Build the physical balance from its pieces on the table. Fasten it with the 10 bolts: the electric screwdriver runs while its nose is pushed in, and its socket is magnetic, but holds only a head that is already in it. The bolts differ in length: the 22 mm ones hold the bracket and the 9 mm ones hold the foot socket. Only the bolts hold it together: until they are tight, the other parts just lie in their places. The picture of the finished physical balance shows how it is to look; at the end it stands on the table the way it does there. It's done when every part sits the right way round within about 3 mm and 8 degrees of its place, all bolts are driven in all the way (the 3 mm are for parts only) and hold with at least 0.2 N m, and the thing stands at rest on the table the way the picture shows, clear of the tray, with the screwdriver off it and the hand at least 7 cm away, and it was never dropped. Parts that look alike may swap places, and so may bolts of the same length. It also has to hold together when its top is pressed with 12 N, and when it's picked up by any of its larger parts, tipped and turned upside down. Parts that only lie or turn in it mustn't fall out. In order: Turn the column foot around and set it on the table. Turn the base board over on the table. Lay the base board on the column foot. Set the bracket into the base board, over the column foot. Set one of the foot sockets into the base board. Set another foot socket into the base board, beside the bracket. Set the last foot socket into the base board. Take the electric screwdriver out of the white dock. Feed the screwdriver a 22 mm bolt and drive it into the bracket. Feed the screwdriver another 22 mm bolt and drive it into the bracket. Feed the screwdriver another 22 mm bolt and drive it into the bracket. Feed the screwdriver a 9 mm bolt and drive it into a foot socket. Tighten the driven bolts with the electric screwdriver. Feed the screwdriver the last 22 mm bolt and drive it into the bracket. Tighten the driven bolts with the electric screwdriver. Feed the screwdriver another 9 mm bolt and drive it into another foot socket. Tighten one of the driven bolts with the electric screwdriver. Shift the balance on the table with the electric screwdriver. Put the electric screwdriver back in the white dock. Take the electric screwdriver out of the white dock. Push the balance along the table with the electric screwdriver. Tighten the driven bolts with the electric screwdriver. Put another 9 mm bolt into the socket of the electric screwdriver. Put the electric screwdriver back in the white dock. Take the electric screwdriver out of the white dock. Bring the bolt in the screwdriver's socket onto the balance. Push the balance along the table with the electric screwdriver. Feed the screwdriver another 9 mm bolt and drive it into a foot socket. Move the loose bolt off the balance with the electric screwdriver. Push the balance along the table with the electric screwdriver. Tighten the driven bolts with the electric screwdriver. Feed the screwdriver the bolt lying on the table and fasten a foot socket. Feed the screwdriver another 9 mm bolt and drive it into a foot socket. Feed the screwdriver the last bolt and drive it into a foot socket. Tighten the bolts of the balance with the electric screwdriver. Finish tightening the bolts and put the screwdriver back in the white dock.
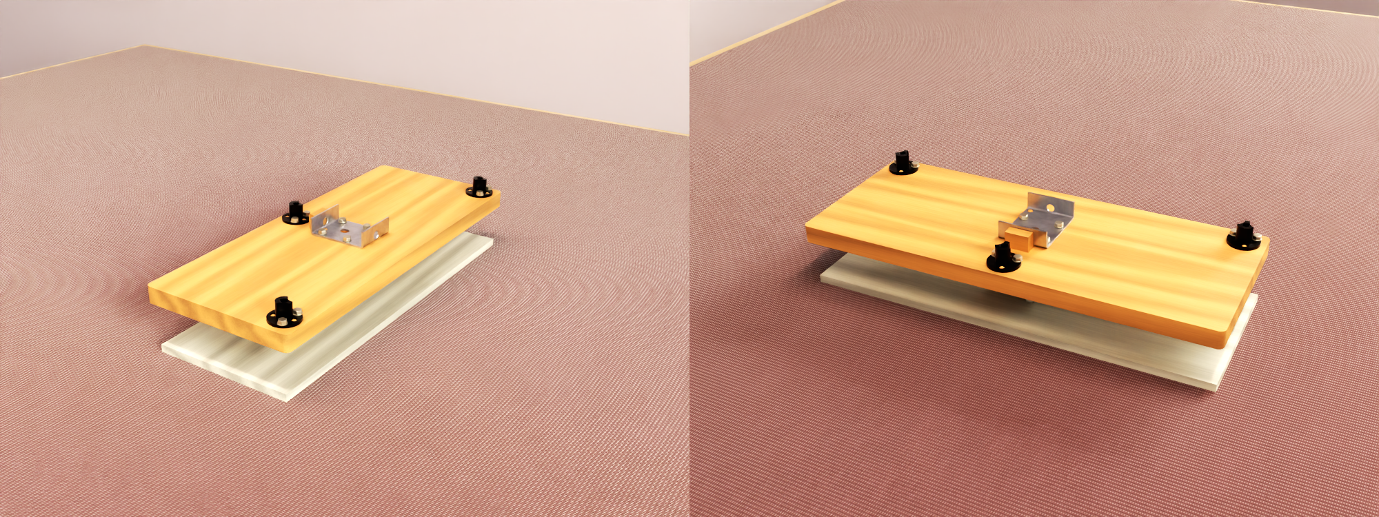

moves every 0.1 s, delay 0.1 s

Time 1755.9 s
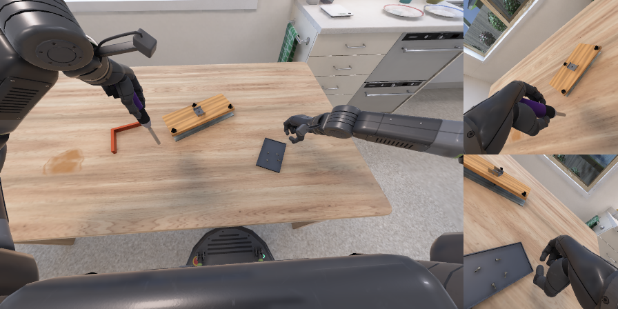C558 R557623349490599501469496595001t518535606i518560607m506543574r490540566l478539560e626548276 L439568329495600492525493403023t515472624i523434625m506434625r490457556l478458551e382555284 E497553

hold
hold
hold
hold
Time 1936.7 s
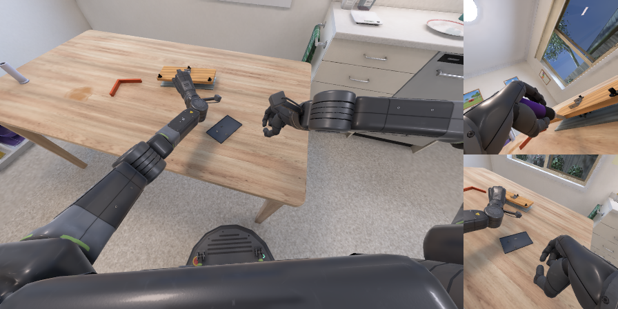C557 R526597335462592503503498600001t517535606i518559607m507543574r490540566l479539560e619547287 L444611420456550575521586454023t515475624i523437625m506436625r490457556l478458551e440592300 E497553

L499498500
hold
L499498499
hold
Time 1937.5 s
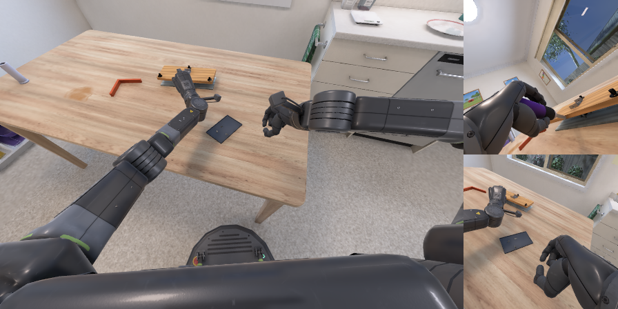C557 R526597335462592503503498600001t517535606i518559607m507543574r490540566l479539560e619547286 L444610420456550575521586455023t515475624i523437625m506436625r490457556l478458551e441591301 E497553

hold
hold
hold
hold
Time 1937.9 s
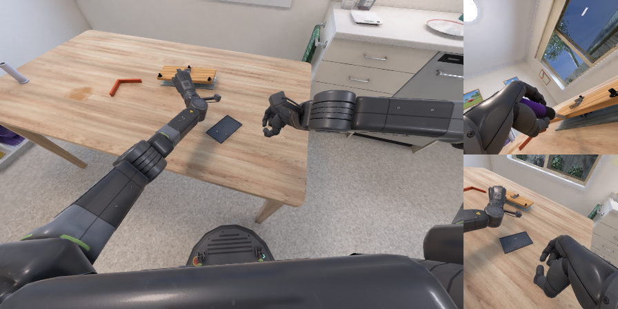C557 R526597335462592503503498600001t517535606i518559607m507543574r490540566l479539560e619547286 L444610420456550575521586455023t515475623i523437625m506436625r490457556l478458551e441591301 E497553

hold
hold
hold
hold
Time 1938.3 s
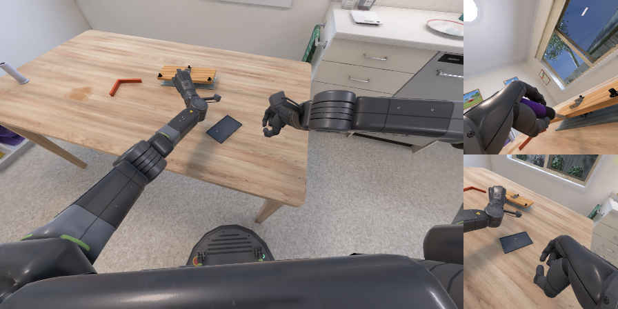C557 R526597335462592503503498600001t517535606i518559607m507543574r490540566l479539560e619547286 L444610420456550575521586455023t515475623i523437625m506436625r490457556l478458551e441591301 E497553

hold
hold
hold
hold
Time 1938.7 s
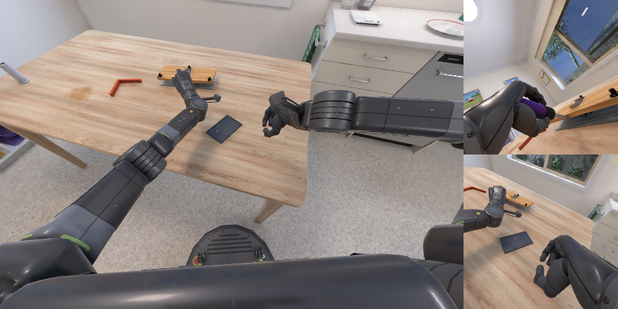C557 R526597335462592503503498600001t517535606i518559607m507543574r490540566l479539560e619547286 L444610420456550575521586455023t515475623i523437625m506436625r490457556l478458551e441591301 E497553

hold
hold
hold
hold
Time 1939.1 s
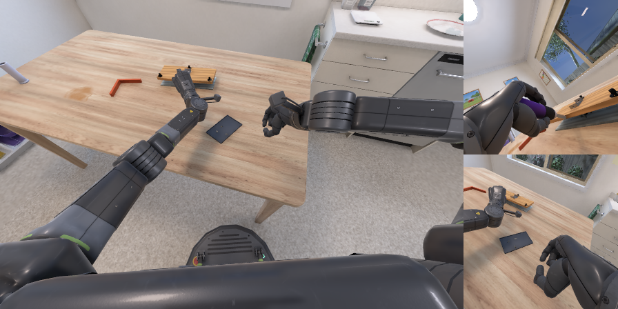C557 R526597335462592503503498600001t517535606i518559607m507543574r490540566l479539560e619547286 L444610420456550575521586455023t515475623i523437625m506436625r490457556l478458551e441591301 E497553

hold
hold
Lm500510496
hold
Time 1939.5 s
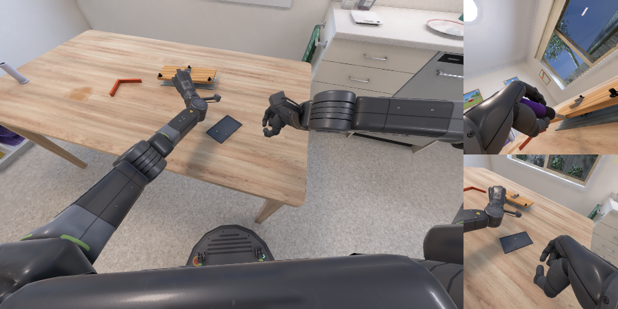C557 R526597335462592503503498600001t517535606i518559607m507543574r490540566l479539560e619547286 L444610420456550575521586455023t515475623i523437625m507436625r490457556l478458551e441591301 E497553

hold
hold
hold
hold
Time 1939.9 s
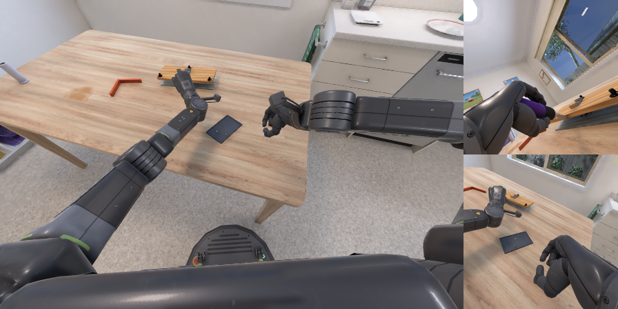C557 R526597335462592503503498600001t517535606i518559607m507543574r490540566l479539560e619547286 L444610420456550575521586455023t515475623i523437625m507436625r490457556l478458551e441591301 E497553

L500496497i499508498
L501495496
L502493492
L503490489m499510496
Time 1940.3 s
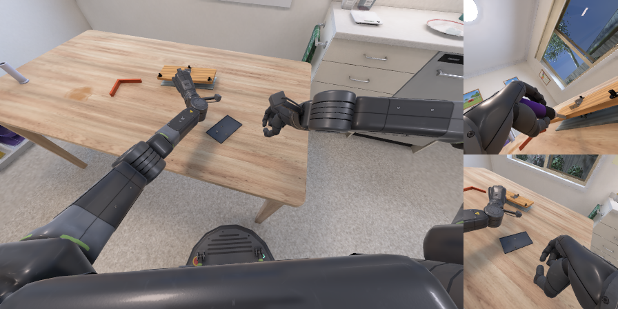C557 R526597335462592503503498600001t517535606i518559607m507543574r490540566l479539560e619547286 L445609419457550575521586455023t516475623i523437625m507436625r490457556l478458551e439593300 E497553

L504487485
L506485483
L505481483
L505477484e487503496
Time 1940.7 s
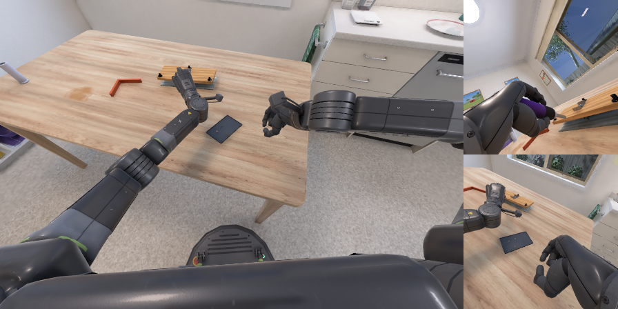C557 R526597335462592503503498600001t517535606i518559607m507543574r490540566l479539560e619547286 L447604413457550575521586454023t516475623i523437625m506436625r490457556l478458551e433597297 E497553

L504472485500500500500
L504470484499500500500t501475492
L503469480496501498500
L502469476492502497500
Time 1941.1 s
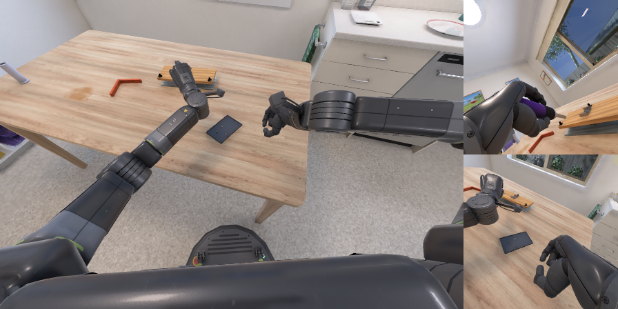C557 R526597335462592503503498600001t517535606i518559607m507543574r490540566l479539560e619547287 L449595408457551574522586453023t515475624i523437625m506436625r490457556l478458551e429597296 E497553

L501470471488503496500e482498496
L500472468485504495500
L499474467482504494500
L499476467481505493500
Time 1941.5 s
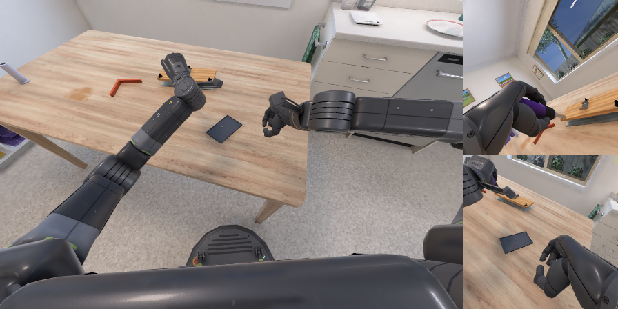C557 R526597335462592503503498600001t517535606i518559607m507543574r490540566l479539560e619547287 L449584394465569563525572435023t516474624i523437625m506436625r490457556l478458551e421597294 E497553

L498477469480505493500e491487506
L498479470480505493500
L497480471480505493500
L497482472480505493500
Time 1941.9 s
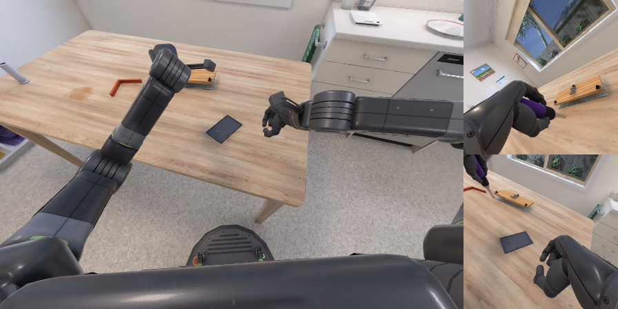C557 R526597335462592503503498600001t517535606i518559607m507543574r490540566l479539560e619547287 L449577383475585547525552419023t516474624i523437625m506436625r490457556l478458551e418593295 E497553

L498485474480505493500
L499488475480505493500i499509497
L499489476480505493500
L499490477480505493500e502482510
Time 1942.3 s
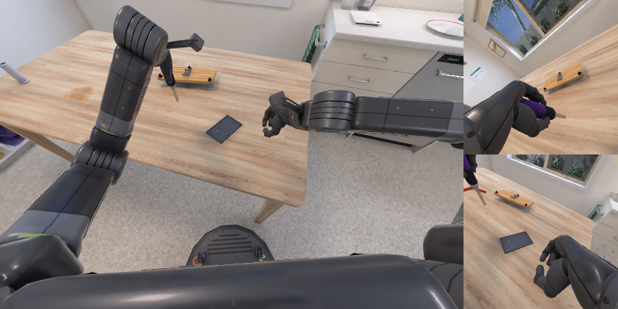C557 R526597335462592503503498600001t517535606i518559607m507543574r490540566l479539560e619547287 L449573371488597519522522405023t516474624i524437625m506436625r490457556l478458551e419586300 E497553

L499492480482504494500e496480508
L499495483485503495500e479472504
L499496487489502496500e476473501
L497497491492501497500e483481499
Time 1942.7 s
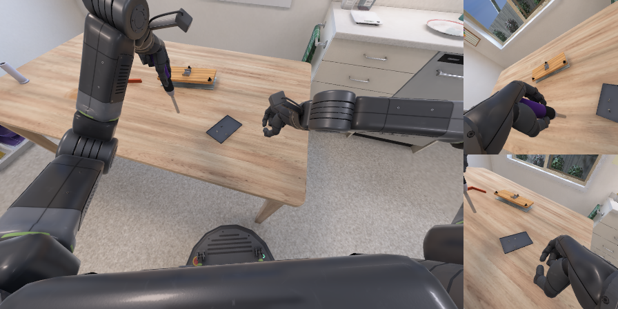C557 R526597335462592503503498600001t517535606i518559607m507543574r490540566l479539560e619547287 L449571364494600500518501402023t516474623i524437625m506436625r490457556l478458551e416579302 E497553

hold
hold
hold
L500498499
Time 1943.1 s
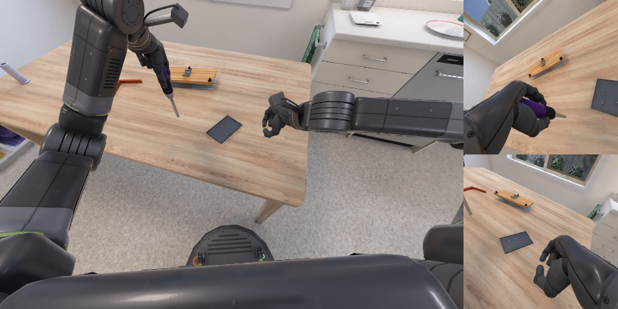C556 R526597335462592503503498600001t517535606i518559607m507543574r490540566l479539560e620547287 L449571363496600495518496402023t516474623i524437625m506436625r490457556l478458551e412575302 E497553

hold
hold
hold
hold
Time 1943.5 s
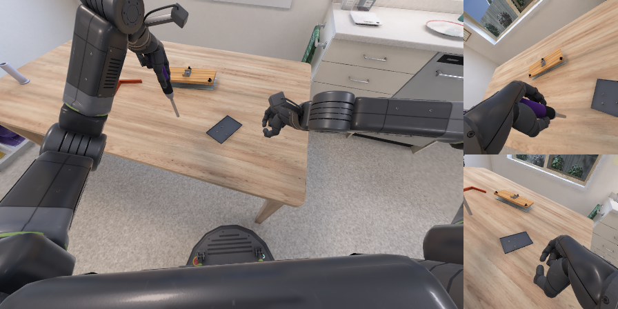C556 R526597335462592503503498600001t517535606i518559607m507543574r490540566l479539560e619547287 L449571363496600495518496402023t516474623i524437625m506436625r490457556l478458551e412575302 E497553

hold
hold
hold
hold
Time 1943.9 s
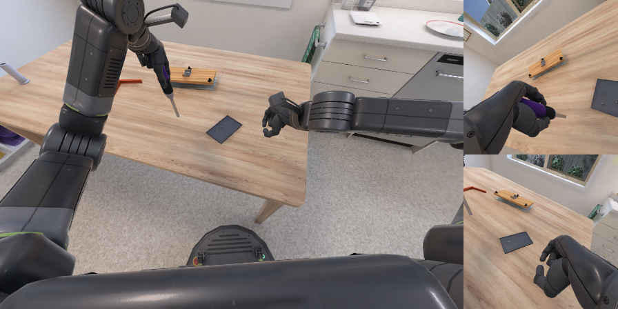C556 R526597335462592503503498600001t517535606i518559607m507543574r490540566l479539560e619547287 L449571363496600495518496402023t516474623i524437625m506436625r490457556l478458551e412575302 E497553

hold
hold
hold
hold
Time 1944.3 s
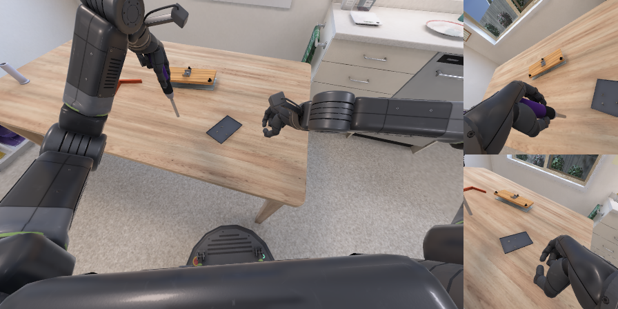C556 R526597335462592503503498600001t517535606i518559607m507543574r490540566l479539560e619547287 L449571363496600495518496402023t516474623i524437625m506436625r490457556l478458551e412575302 E497553

hold
hold
hold
hold
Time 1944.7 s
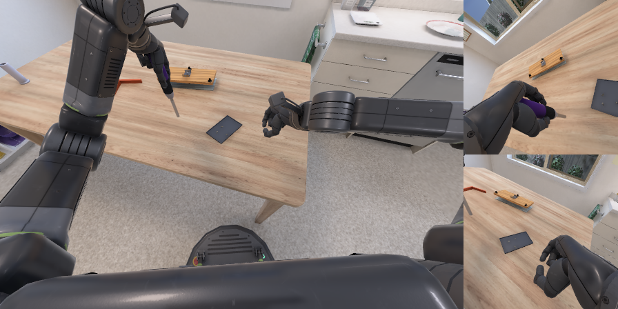C556 R526597335462592503503498600001t517535606i518559607m507543574r490540566l479539560e620547287 L449571363496600495518496402023t516474623i524437625m506436625r490457556l478458551e412575302 E497553

hold
hold
hold
hold
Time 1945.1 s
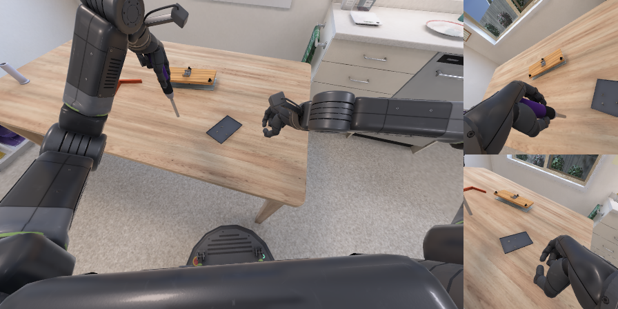C556 R526597335462592503503498600001t517535606i518559607m507543574r490540566l479539560e620547287 L449571363496600495518496402023t516474623i524437625m506436625r490457556l478458551e412575302 E497553

hold
hold
hold
hold
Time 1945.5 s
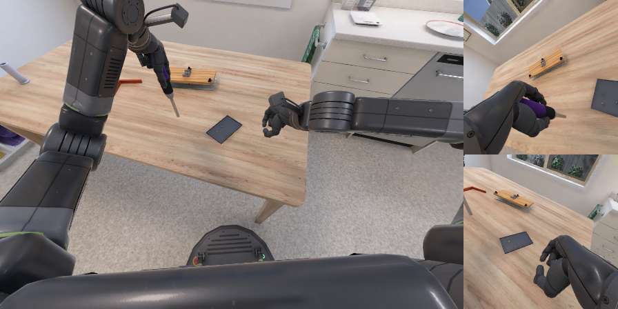C556 R526597335462592503503498600001t517535606i518559607m507543574r490540566l479539560e620547287 L449571363496600495518496402023t516474623i524437625m506436625r490457556l478458551e412575302 E497553

Lm500511495
hold
hold
hold
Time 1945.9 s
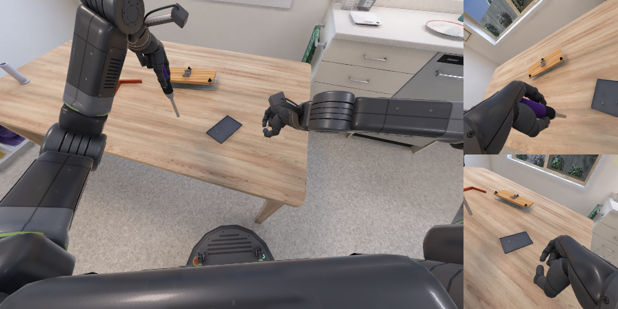C556 R526597335462592503503498600001t517535606i518559607m507543574r490540566l479539560e620547287 L449571363496600495518496402023t516474623i524437625m507436625r490457556l478458551e412575302 E497553

hold
hold
hold
B500501500
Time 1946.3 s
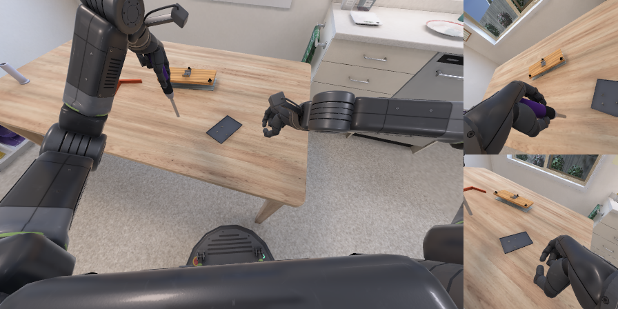C556 R526597335462592503503498600001t517535606i518559607m507543574r490540566l479539560e620547287 L449571363496600495518496402023t516474623i524437625m507436625r490457556l478458551e412575302 E497553

B503506499
B507515498
B512525496
B516534495
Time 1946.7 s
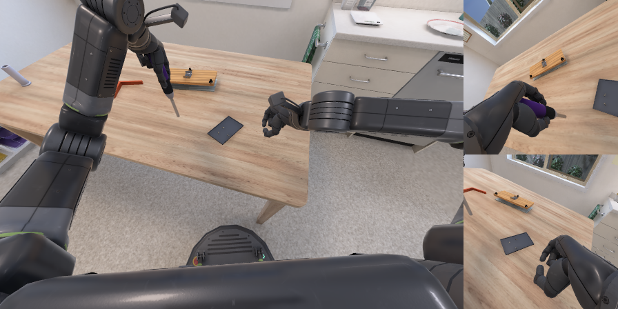C558 R525597335461592503503498600001t517535606i518559607m507543574r490540566l479539560e618547286 L448570362496600495517496402023t516474623i524437625m507436625r490457556l478458551e411575301 E497553

B520542493
B523549492
B526554491
B528558491
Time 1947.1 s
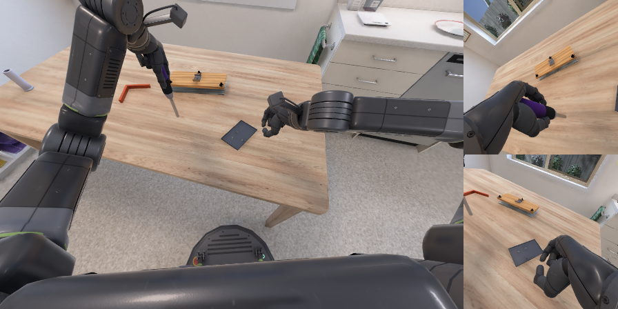C557 R516594337462592503504498600001t517535606i518559607m507543574r490540566l479539560e609544289 L439568365496600495517496402023t516474623i524437625m507436625r490457556l478458551e401572304 E497553

B529560491
B529560490
B528559490
B527557491
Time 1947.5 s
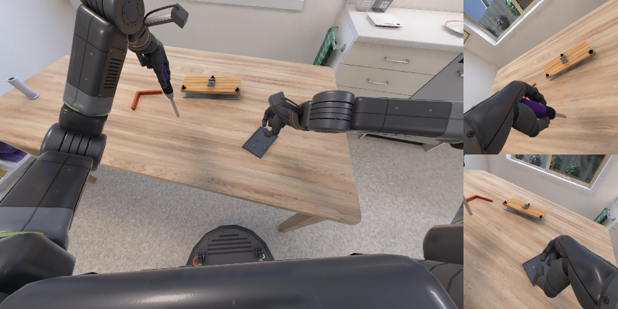C558 R520596338462592503503499600001t517535606i518559607m507543574r490540566l479539560e614546289 L443570365496600495517496402023t516474623i524437625m507436625r490457556l478458551e406574304 E497553

B525552492
B522546493
Lt501476492 B518538494
B514530495
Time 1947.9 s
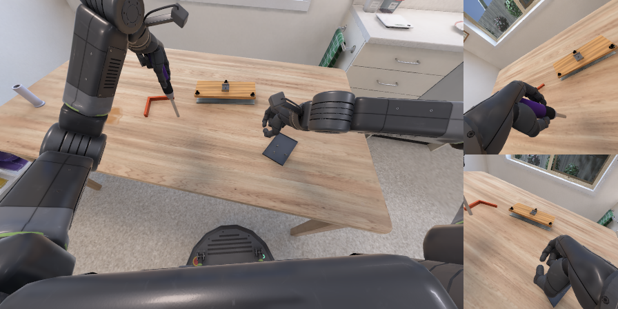C558 R521597336462593502502499600001t517535606i518559607m507543574r490540566l479539560e618546288 L444571363497600495519496402023t516474623i524437625m507436625r490457556l478458551e410574300 E497553

B509520497
B505510499
hold
hold
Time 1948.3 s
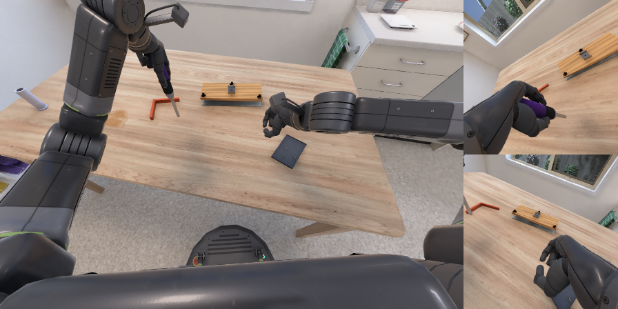C558 R525595337462592502502498600001t517535606i518559607m507543574r490540566l479539560e620545289 L447569363497600495519496402023t516474623i524437625m507436625r490457556l478458551e412573302 E497553

hold
hold
hold
hold
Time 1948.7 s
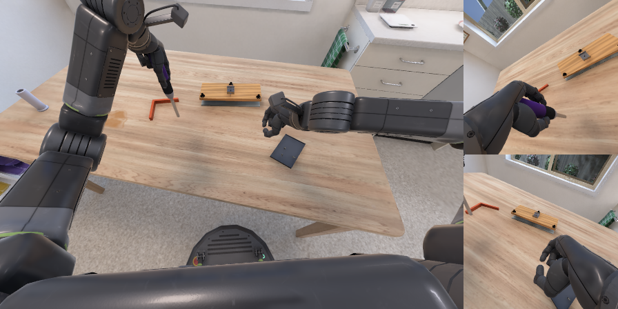C558 R525597334462592502503498600001t517535606i518559607m507543574r490540566l479539560e618546285 L448571361496600495518496402023t516474623i524437625m507436625r490457556l478458551e411574300 E497553

hold
hold
hold
hold
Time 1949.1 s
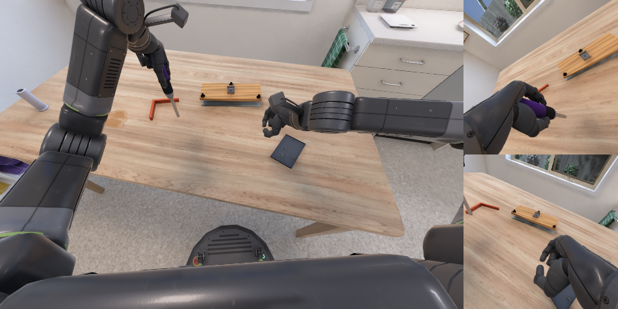C558 R524596337462592502502498600001t517535606i518559607m507543574r490540566l479539560e618545290 L447569364496600495519496402023t516474623i524437625m507436625r490457556l478458551e410573303 E497553

hold
hold
hold
hold
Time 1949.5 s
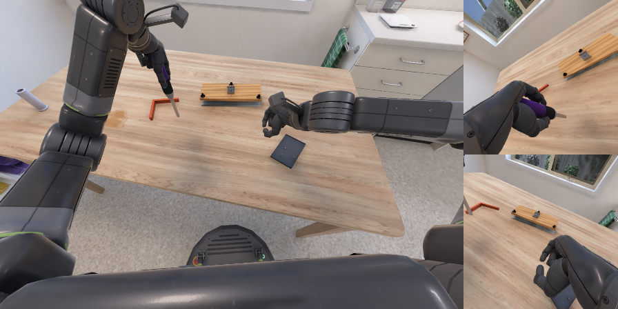C558 R524596337462592502502498600001t517535606i518559607m507543574r490540566l479539560e618545290 L447569364496600495519496402023t516474623i524437625m507436625r490457556l478458551e410573303 E497553

hold
hold
R500500499
R503502499500501500500
